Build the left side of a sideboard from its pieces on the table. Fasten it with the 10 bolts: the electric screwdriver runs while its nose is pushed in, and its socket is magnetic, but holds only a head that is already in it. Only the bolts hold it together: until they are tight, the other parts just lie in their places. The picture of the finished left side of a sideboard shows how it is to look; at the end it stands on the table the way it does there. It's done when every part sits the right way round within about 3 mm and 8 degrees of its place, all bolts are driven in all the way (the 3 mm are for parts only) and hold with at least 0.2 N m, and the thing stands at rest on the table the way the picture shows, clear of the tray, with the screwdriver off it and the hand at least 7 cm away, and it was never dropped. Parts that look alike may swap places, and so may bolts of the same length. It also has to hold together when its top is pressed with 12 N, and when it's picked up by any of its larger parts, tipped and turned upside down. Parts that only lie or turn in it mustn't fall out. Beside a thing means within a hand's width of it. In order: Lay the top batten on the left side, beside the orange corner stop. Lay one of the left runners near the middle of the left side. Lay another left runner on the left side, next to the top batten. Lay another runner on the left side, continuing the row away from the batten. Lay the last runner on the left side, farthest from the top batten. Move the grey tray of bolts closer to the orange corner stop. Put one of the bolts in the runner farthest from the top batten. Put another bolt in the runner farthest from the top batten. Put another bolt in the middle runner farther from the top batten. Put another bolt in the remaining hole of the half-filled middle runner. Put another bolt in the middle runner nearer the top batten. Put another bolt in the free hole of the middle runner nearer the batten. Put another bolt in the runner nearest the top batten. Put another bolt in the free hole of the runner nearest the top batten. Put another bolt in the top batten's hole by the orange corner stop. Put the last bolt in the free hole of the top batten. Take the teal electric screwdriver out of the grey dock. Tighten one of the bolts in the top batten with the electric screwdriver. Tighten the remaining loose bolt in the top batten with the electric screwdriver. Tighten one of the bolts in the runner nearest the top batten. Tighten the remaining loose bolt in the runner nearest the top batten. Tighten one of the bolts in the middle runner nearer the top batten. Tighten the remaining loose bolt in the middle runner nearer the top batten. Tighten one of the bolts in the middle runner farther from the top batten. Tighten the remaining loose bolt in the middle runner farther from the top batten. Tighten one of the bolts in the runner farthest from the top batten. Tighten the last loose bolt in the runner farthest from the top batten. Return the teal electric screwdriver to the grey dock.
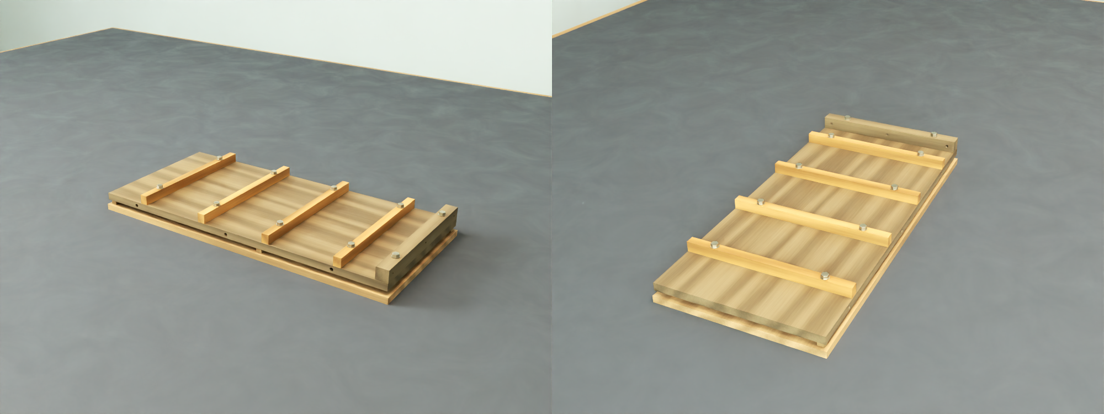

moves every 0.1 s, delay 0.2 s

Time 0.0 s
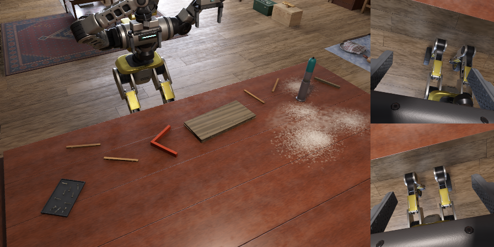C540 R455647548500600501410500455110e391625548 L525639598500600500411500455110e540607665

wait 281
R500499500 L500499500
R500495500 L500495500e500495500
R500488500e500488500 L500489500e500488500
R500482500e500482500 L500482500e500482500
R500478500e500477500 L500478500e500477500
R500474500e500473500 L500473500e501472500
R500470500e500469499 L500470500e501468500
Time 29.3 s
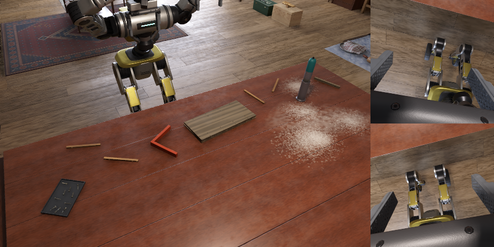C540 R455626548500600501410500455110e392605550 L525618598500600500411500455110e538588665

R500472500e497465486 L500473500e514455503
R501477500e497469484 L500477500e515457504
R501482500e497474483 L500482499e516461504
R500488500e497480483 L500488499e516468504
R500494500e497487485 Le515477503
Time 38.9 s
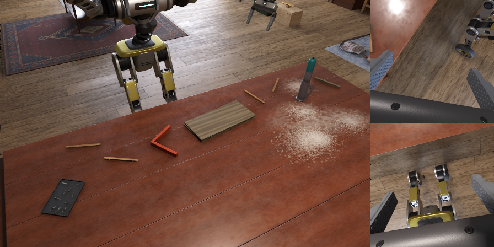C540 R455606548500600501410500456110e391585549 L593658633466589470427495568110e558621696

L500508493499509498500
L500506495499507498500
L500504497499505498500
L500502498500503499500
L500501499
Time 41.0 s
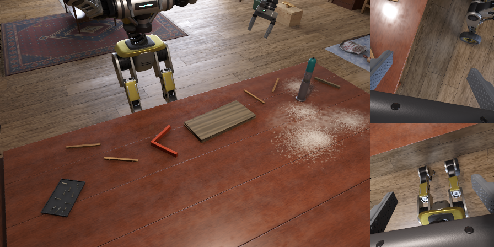C540 R459608552509599508408512462110e390586548 L593665628465591476444500583110e561623691

R520497522517512488500
R520493524520513488500e491507497
R521489526524514488500
R521484527527516488500e489509496
R520478526530518490500
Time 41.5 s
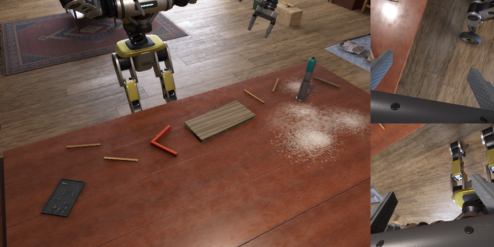C540 R470606565535587534409540492110e386590546 L593665628465591476444500583110e561623691

R518473524534519491500e488510497
R517468520538519493500
R516463514541519495500e487512498
R514459508544519496500
R511458500547518498500
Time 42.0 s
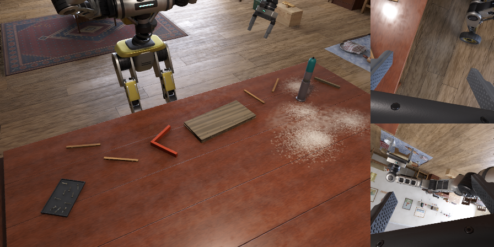C540 R480594576561554558421543543110e381595544 L593665628465591476444500583110e561623691

R508458490550518500500
R506460481552517501500
R504464472554516502500
R501471463556515503500
R499480455558514503500
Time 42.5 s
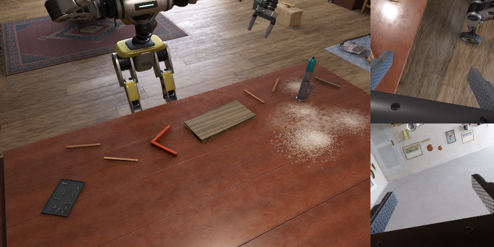C540 R486570573585493553447475581110e372603543 L593665628465591476444500583110e561623691

R496490449558513503500
R494502445558512503500
R491513444557513503500
R488525445556514503500
R485535449555514502500
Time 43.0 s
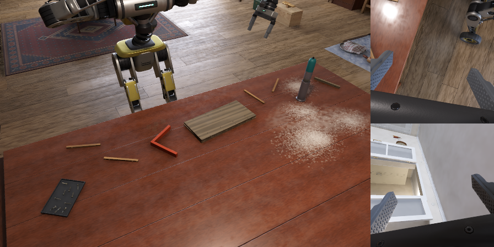C540 R484563550594466510465412531110e366608544 L593665628465591476444500583110e561623691

R482545454554515501500e487510504
R479552460551516502500
R475556468548518502500
R472561475546519502500
R469561483542519503500
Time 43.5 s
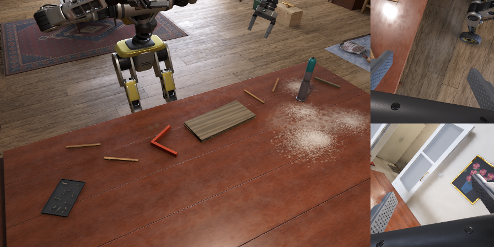C540 R476583524590488457465423447110e358613547 L593664628465591476444500583110e561623691

R467560491539519504500
R465557498535520504500
R465554503531520505500
R465549507528519506500
R466543510525518506500
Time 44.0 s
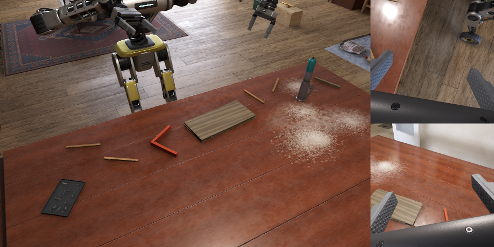C540 R457619516566540437440478423110e351618551 L593665628465591476444500583110e561623691

R468537512521517506500
R470532513518516507500
R473527513515514506500
R476522512512512506500
R480517511510510505500
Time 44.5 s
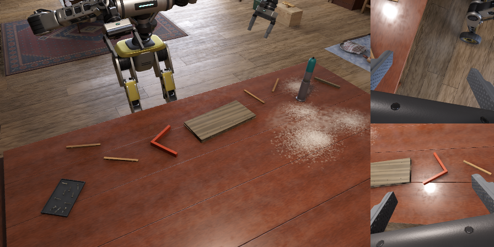C540 R441638522543569441420498440110e348619553 L593665628465591476444500583110e561623691

R485513509508507504500
R489509506506505503500
R493505504503503502500
hold
hold
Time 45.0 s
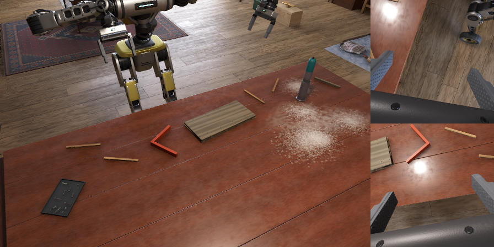C540 R430647527527582449411501455110e346620554 L593665628465591476444500583110e561623691

hold
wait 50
B500500501
R501500500 L500500503 B500500506
R506500500500499500500 L501500508500498500500 B500500515
R512500500500497500500 L502500516500497500500 B500500526
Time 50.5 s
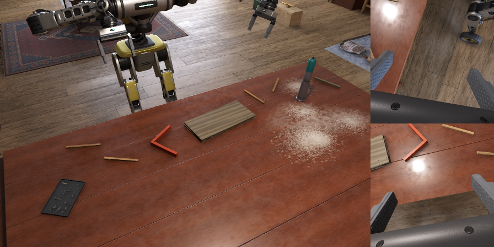C540 R430648527526582449411500455110e346620553 L593665629465591476444500583110e560623692

R517500500500496500500 L502500521500496500500 B500500535
R518500501500496500500 L501500524500496500500 B500500544
R517500501500496500500 L500500523500496500500 B500500552
R516500502500496500500 L499500521500496500500 B500500559
R515499503500496500500 L498500519500497500500 B500500566
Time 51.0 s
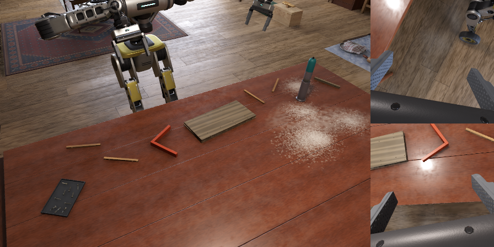C540 R449648528534582454419501442110e362620542 L594665653470591471431500573110e551620710

R513499503500497500500 L497500517500497500500 B500500571
R511500504500497500500 L496500515500497500500 B500500575
R509500503 L496500513500498500500 B500500578
R507500503500498500500 L496500510500498500500 B500500580
R505500503 L497500507 B500500581
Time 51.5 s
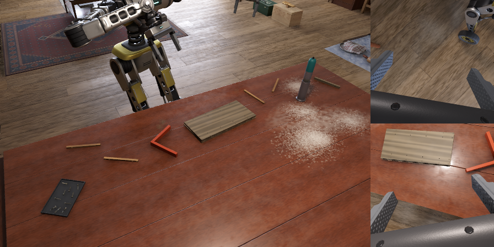C540 R486648538546582467441501419110e398619525 L584665702480591463412500548110e526616741

Le498503501 B500500581
B500500579
R499499498 L501500498 B500500575
R497499497500501499500 L503500496500501500500 B500500571
R495500495500502499500 L506500493 B500500566
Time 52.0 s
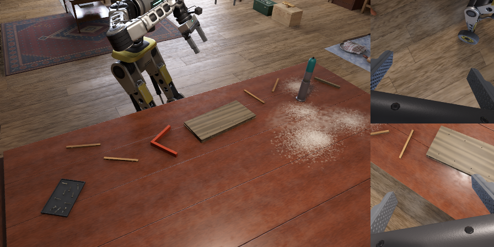C540 R519648559554582483470500405110e439620519 L559665746493591459402500517110e491616764

R494500494500502500500 L508500492500502500500 B500500560
R493500492500502500500 L510500491500503500500 B500500553
R492500490500503500500 L512500489500503500500 B500500545
R492501488500503500500 L514500488500503500500 B500500536
R491500487500504500500 L516500487500504500500 B500500526
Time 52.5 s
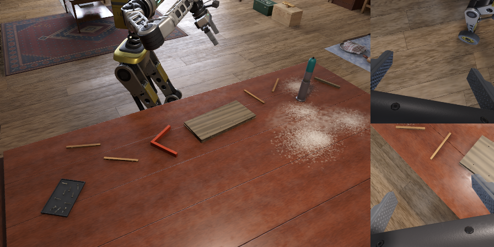C540 R536647579557582496492501400110e469620522 L534665771502591458400500495110e463618774

R490500486500504500500 L518500486500504500500 B500500517
R490500485500504500500 L519500485500504500500
R491501486500504500500 L518500486500504500500 B505500501
R492500488500504500500 L514500488500504500500 B515500499
R496501493 L510501493 B528500500
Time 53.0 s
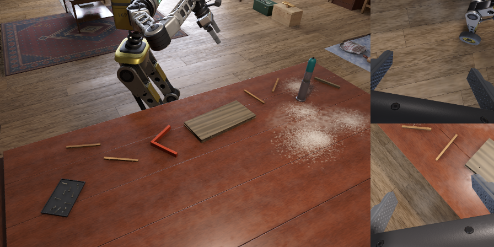C540 R536647580557582496493500400110e470621522 L534665771503591458400500494110e463621776

R500501497 L506501497 B539500501
B549500501
B556500500
R500501499 L501501499 B561500500
B564500501
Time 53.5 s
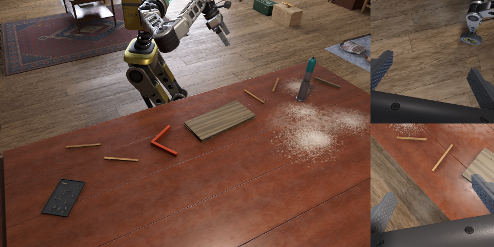C540 R553647574557582494489501401110e489621518 L557664766502591458400501498110e490623772

R500500500 L500500500 B565500501
B564500500
B560500500
B554500500
B546500500
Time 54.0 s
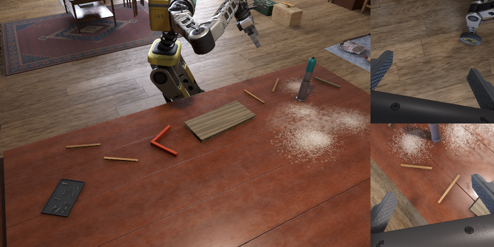C540 R585648570557582494489500401110e516621514 L589665762501591458400500498110e518623769

B537500500
B526500501
B515500501
B505500498
R497499498500501500500 L502499498500501500500 B502500492
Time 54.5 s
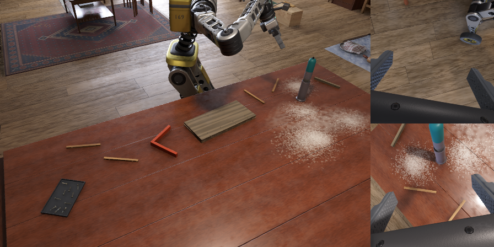C540 R609648568557582494489500401110e541621512 L612665759501591458400500498110e542623767

R495500494500502500500 L507500493500502500500 B504500482
R493501489500503500500 L513501488500503500500 B507500472
R490501487500504500500 L517501485500504500500 B510500463
R488500487500505500500 L516499484500504500500 B513500454
R489500488500504500500 L515499483500504500500 B516499446
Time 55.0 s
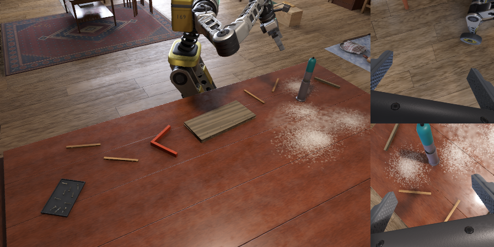C540 R605648561556582490482500402110e533621510 L623665751498590457400500505110e553625764

R489500489500504500500 L514500483501504500500 B517499439
R489500490500504500500 L512500484501504500500 B518499433
R489500493500503500500 L509500486500503500500 B519499428
R491501495500502500500 L507500488500502500500e509499493 B521498424
R492501495500502500500 L505500489500502500500 B522498421
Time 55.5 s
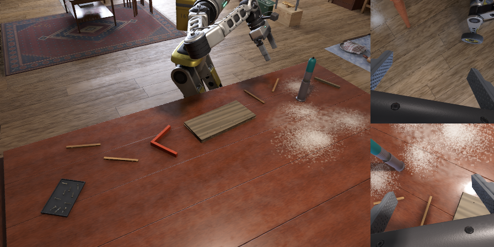C540 R587647536551582474454500411110e505622506 L658664714486591460406500533110e596629745

R493501496501502500500 L504501491500502500500 B522498419
R495500499 L502501494 B521499419
R498499500 B521499420
L500499501 B521499423
R502500500 L500500503 B520498426
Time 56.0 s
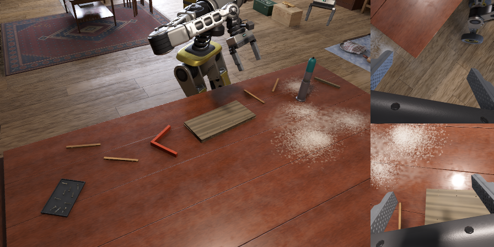C540 R560648514540582459428501431110e472621514 L686665659473591467422500562110e638629708

R505500500500499501500 L499500506500499499500 B519498430
R506500500 L499500509500498499500 B517499436
R509500500500498500500 L500500512500498500500 B515500443
R512500501500497500500 L501500515499497500500 B513500450
R513500500500497500500 L501500517499497500500 B512499458
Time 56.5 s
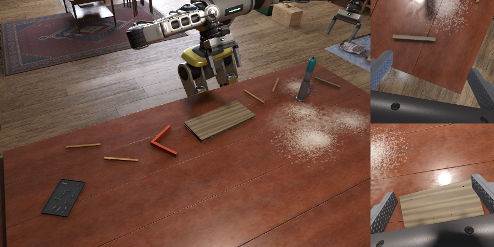C540 R536648503528582450412501452110e452621525 L695665610466591475441500580110e661628671

R513500499500497500500 L502500519500497500500 B509499467
R515500498500496500500 L503500521500496500500 B506500477
R518499499499496500500 L503500524500496500500 B503500487
R519499500499495500500 L504500525500496500500
R517500499500496500500 L503500521500496500500
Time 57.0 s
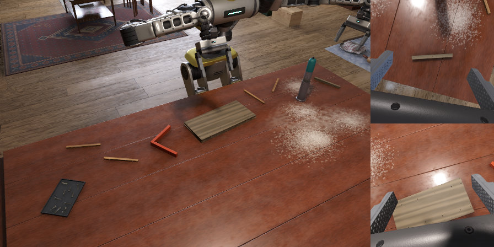C540 R529648499523582448409501460110e446621528 L696665592464591478448500585110e668626657

R512500499500497500500 L502499516500497501500e495498512
R507500500 L502500509500498500500
L500500503500499500500
hold
L500500500
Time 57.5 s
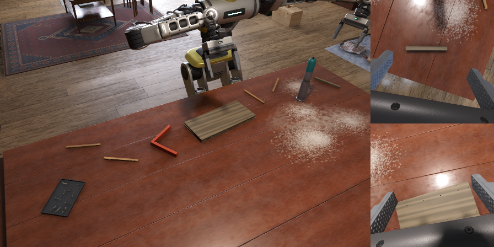C540 R536648498526582449411500455110e452621523 L698665600465591476443500582110e665623663

hold
hold
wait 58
L500501500
L499505500
L498510499501500499500
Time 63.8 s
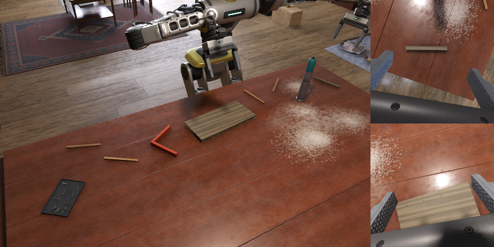C540 R536648498526582449411500455110e452621523 L698665600465591476443500582110e665623663

L497519498502500497500
L496528498503500496500
L495537497504500495500
L495543496504501494500
L495545496504501493500
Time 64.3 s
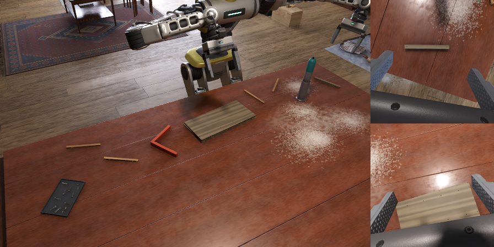C540 R536648498526582449411500455110e452621523 L696675600469593479443500582110e664623664

L495544497504500493500
L496539497504500494500
L496532497503500495500
L497523498502500497500
L498515498501500498500
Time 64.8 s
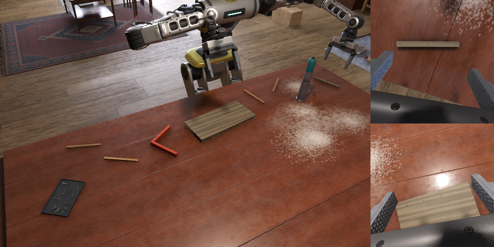C540 R536648498526582449411500455110e452621523 L694697598480597487444500583110e665625662

L499508499
hold
hold
hold
hold
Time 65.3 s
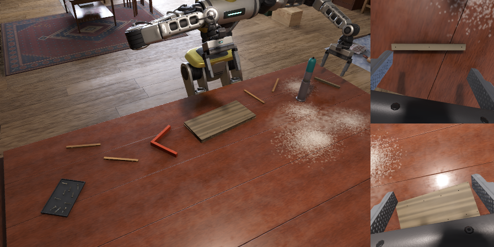C540 R536648498526582449411500455110e452621523 L693703597483598488444500583110e666627661

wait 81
L500501500500503499500
L498502501500508498500
L494504502499516496500
L491506504499524494500
L489508505499532493500
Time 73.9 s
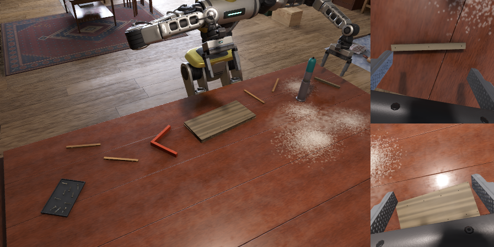C540 R536648498526582449411500455110e452621523 L692704597484598489451502587110e665626662

L487509506499538493460
L487510506499541493460
L487509506500541493460
L487510505500540493460
L487511504501538494500
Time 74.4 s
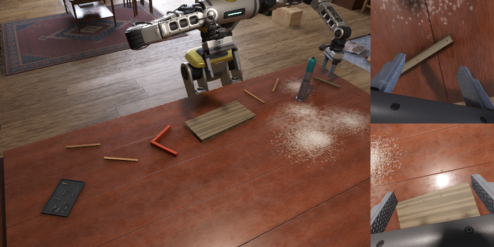C540 R536648498526582449411500455110e452621523 L686708600492600495515506599056e665625664

L489513504502531495500
L492514503501523497500
L495515502500514498500
L498515501500506499500
L499513500
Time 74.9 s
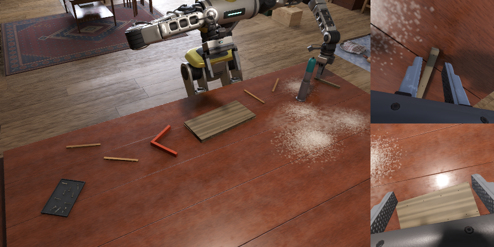C540 R536648498526582449411500455110e452621523 L680714602499600500565501576030e665625664

L500508500
L500504500
L500502500500500500470
hold
hold
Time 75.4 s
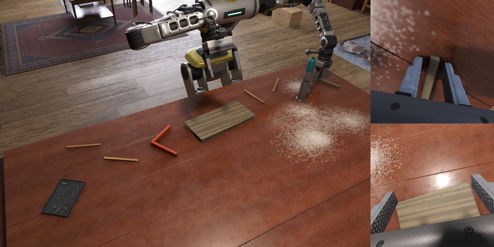C540 R536648498526582449411500455110e452621523 L680720602500600500569500572027e665627662

hold
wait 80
L500499500
L500495500
L500489500
L498478499
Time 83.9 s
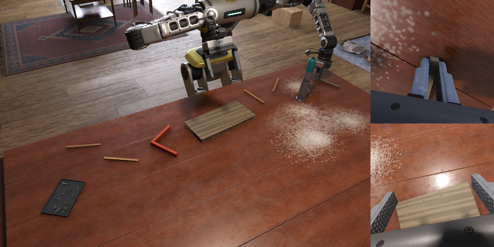C540 R536648498526582449411500455110e452621523 L680720602500600500569500572011e665627662

L495468498
L490460496
L485457493
L481455491
L479455490
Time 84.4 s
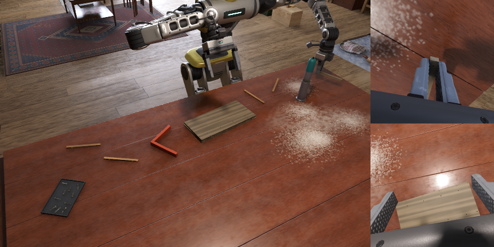C540 R536648498526582449411500455110e452621523 L676704601500600499569500572011e663620667

L481460491
L483465492
L487474493
L492484495
L496492498
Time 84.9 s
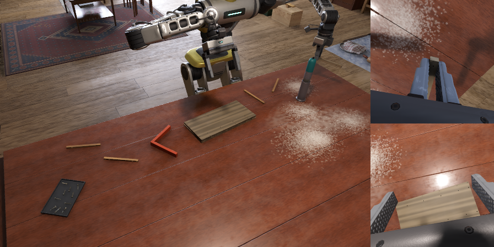C540 R536648498526582449411500455110e452621523 L667684597500600500569500572011e662619668

hold
L500500500
hold
hold
hold
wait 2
